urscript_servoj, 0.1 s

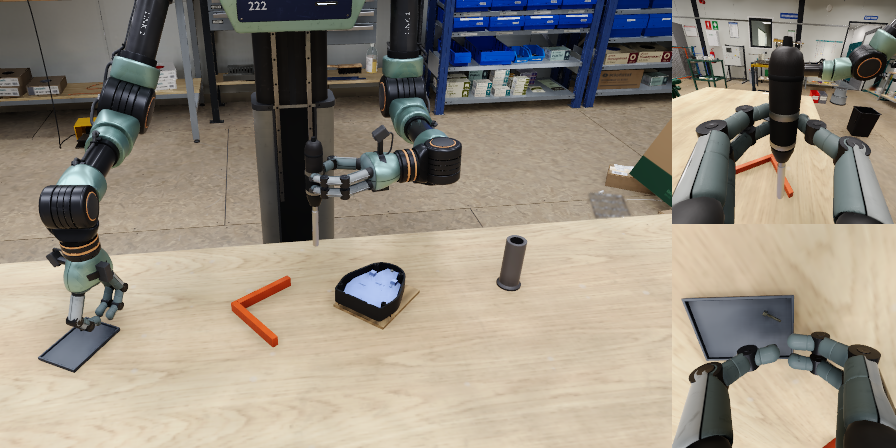R joints 17 20 68 19 -86 -158, 497 -397 23, 0 1 -100, -87 48 0, 7, tips 0 -13 129, 12 11 130, -12 11 130. L joints -1 0 94 88 -85 4, 435 -3 250, 9 -100 -4, -100 -9 1, 24, tips 0 21 145, 12 -21 145, -12 -20 146. Torso joints 802. Base. Camera 1353 -98 720, -84 12 -52, 14 99 0
servoj([0.2895, 0.3421, 1.1910, 0.3329, -1.4973, -2.7616]) # right
rq_move(241) # right
set_thumb([0.000, -0.013, 0.129]) # right
set_index([0.012, 0.011, 0.130]) # right
set_middle([-0.012, 0.011, 0.130]) # right
servoj([-0.0119, -0.0023, 1.6372, 1.5365, -1.4892, 0.0658]) # left
rq_move(206) # left
set_thumb([0.000, 0.021, 0.145]) # left
set_index([0.012, -0.021, 0.145]) # left
set_middle([-0.012, -0.020, 0.146]) # left
set_torso([0.802])
set_base([0.000, 0.000, 0.0000])

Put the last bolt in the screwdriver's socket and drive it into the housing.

servoj([0.2854, 0.3340, 1.2065, 0.3202, -1.5064, -2.7537]) # right
set_thumb([0.000, -0.012, 0.129]) # right
set_index([0.012, 0.012, 0.131]) # right
set_middle([-0.012, 0.012, 0.131]) # right
servoj([-0.0120, 0.0124, 1.6344, 1.5561, -1.4878, 0.0631]) # left
rq_move(236) # left
set_thumb([0.000, -0.007, 0.132]) # left
set_index([0.012, 0.000, 0.138]) # left
set_middle([-0.012, 0.003, 0.136]) # left
set_base([0.000, -0.012, -0.0005])
